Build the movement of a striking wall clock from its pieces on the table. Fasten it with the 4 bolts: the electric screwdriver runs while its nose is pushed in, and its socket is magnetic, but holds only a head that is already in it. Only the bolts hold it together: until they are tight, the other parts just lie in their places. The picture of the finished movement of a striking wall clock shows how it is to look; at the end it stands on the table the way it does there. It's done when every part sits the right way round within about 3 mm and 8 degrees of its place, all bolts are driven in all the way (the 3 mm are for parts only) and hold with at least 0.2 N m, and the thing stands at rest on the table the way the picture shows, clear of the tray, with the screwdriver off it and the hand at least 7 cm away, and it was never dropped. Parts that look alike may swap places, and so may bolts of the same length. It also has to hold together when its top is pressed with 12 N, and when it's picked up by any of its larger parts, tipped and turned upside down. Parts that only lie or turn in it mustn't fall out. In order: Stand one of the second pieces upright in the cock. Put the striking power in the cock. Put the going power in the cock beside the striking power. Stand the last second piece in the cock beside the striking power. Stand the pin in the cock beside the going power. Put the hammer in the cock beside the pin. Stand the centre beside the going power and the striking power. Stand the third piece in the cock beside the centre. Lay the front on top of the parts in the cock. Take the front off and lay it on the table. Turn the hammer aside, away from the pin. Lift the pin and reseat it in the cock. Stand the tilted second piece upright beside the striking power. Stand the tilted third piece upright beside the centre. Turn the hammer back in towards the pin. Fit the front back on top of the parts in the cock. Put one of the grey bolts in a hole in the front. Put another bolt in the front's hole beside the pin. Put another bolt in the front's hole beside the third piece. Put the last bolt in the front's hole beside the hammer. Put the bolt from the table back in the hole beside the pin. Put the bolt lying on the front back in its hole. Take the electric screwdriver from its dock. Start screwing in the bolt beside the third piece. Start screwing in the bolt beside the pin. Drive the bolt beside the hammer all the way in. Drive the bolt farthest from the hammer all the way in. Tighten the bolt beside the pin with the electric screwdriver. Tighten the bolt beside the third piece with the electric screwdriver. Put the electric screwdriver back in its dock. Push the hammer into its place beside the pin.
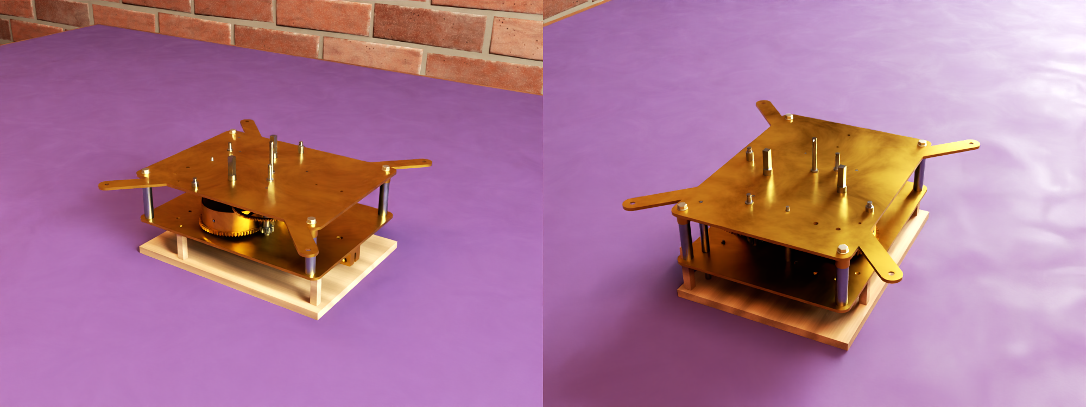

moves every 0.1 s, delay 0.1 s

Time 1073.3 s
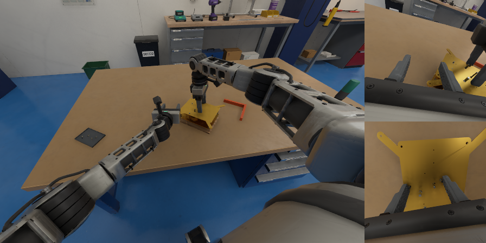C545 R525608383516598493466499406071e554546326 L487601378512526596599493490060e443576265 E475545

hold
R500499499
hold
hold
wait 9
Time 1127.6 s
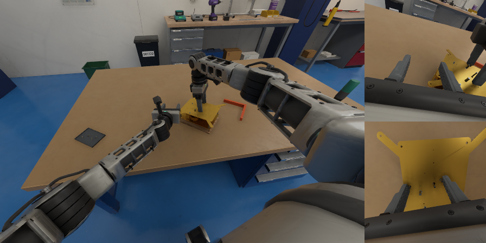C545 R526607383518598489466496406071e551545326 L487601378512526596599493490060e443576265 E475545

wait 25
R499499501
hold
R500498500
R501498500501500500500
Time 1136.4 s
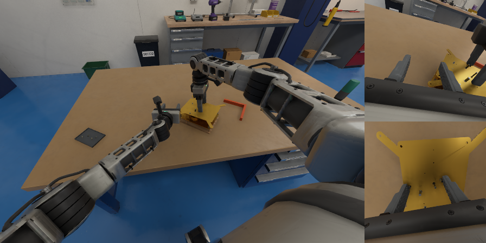C545 R526608383515598491466496406071e553545326 L487601378512526596599493490060e443576265 E475545

hold
R500498499
hold
R500499499
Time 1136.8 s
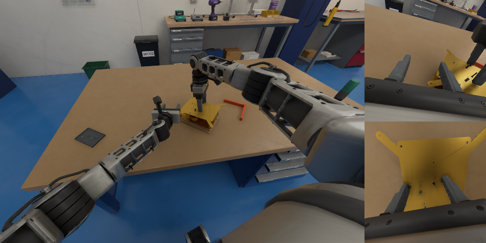C545 R526607383516598490466495406071e552545326 L487601378512526596599493490060e443576265 E475545

hold
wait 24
R500499500
hold
hold
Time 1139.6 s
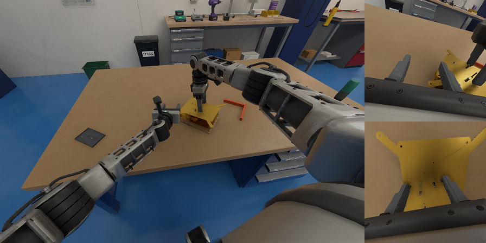C545 R526608383516598490466495406071e552545326 L487601378512526596599493490060e443576265 E475545

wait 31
R500499500500500501500
R500499500501501501500
R500499499501501501500
R500499499501500501500
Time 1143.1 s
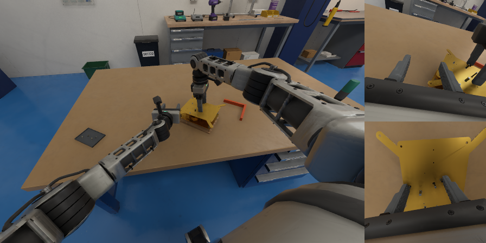C545 R526608383515598490466496406071e553545326 L487601378512526596599493490060e443576265 E475545

R500500500501500500500
hold
R499500499500500500500
hold
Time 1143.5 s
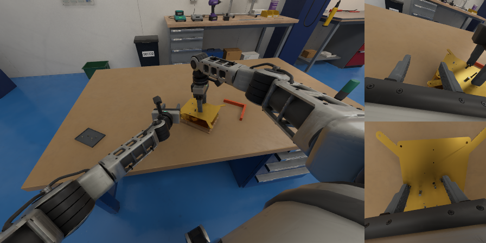C545 R526608383514599492466497406071e555546326 L487601378512526596599493490060e443576265 E475545

R500500500500500500500
hold
hold
hold
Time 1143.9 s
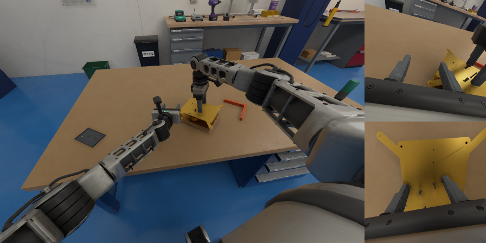C545 R526608383514599492466498406071e555546326 L487601378512526596599493490060e443576265 E475545

hold
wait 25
R500499499499500500500
R500498499498500500500
hold
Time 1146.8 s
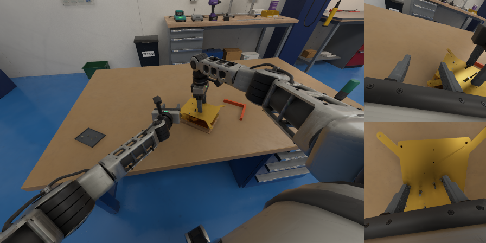C545 R526608383514599492466498406071e555546326 L487601378512526596599493490060e443576265 E475545

R500498500498500501500
hold
hold
hold
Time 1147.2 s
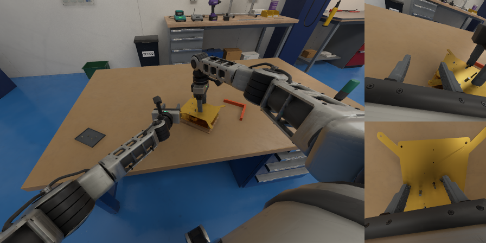C545 R526608383514599490466495406071e554546326 L487601378512526596599493490060e443576265 E475545

hold
hold
hold
hold
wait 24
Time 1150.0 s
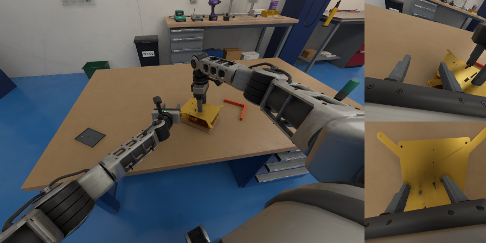C545 R526608383514599490466495406071e553546326 L487601378512526596599493490060e443576265 E475545

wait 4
R499498500500500498500
R499498500500500497500
hold
R500499500500500499500
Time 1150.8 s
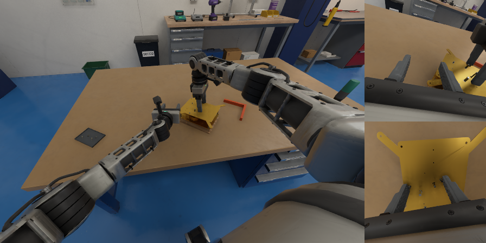C545 R525608383516598490466496406071e552545326 L487601378512526596599493490060e443576265 E475545

hold
R500500499501500500500
hold
R501499499
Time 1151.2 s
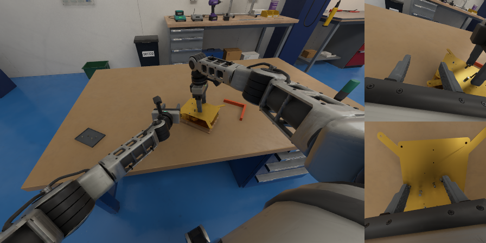C545 R525608383517598492466498406071e553546326 L487601378512526596599493490060e443576265 E475545

hold
hold
hold
hold
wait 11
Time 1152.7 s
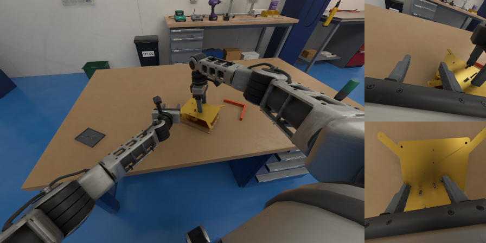C545 R526608383517598492466498406071e553546326 L487601378512526596599493490060e443576265 E475545

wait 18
R500498500
R500497500499500500500
R499497500498500500500
R499497500497500500500
hold
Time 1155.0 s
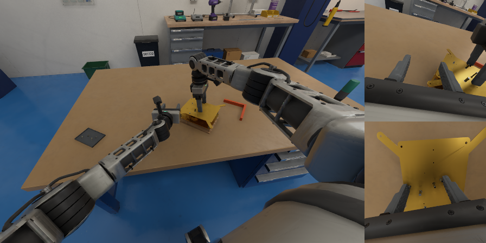C545 R525608383517598490466497406071e552545326 L487601378512526596599493490060e443576265 E475545

hold
R500499500
hold
hold
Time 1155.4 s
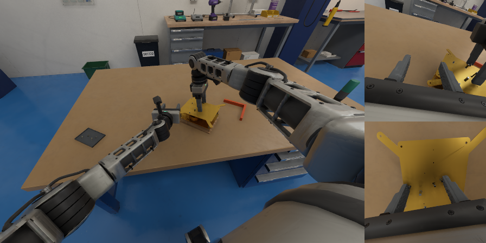C545 R525607383517598489466495406071e550545326 L487601378512526596599493490060e443576265 E475545

hold
hold
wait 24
R501498499
hold
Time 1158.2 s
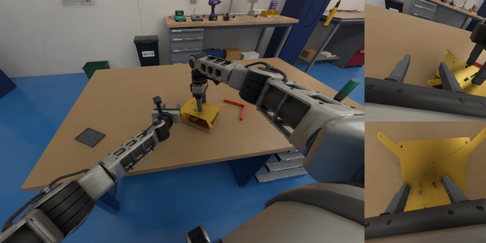C545 R525607383517598489466495406071e550545326 L487601378512526596599493490060e443576265 E475545

hold
R500499500
hold
hold
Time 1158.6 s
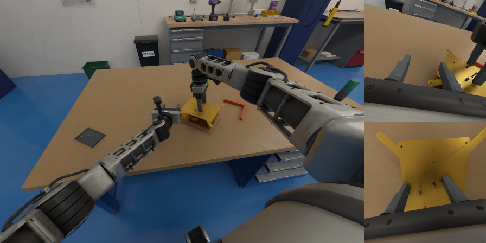C545 R526607383517598489466495406071e551545326 L487601378512526596599493490060e443576265 E475545

hold
hold
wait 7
R500499499
R499499499
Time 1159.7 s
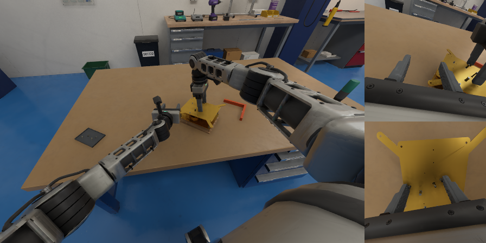C545 R526607383517598489466495406071e551545326 L487601378512526596599493490060e443576265 E475545

hold
hold
hold
hold
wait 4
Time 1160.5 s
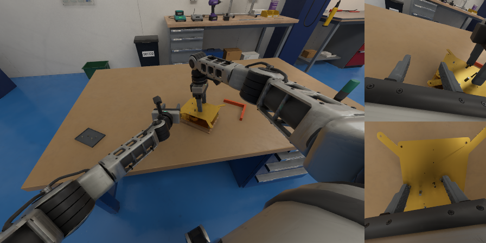C545 R525607383517598489466495406071e551545326 L487601378512526596599493490060e443576265 E475545

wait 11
R500499500
R500500500501500500500
hold
R500500499501500500500
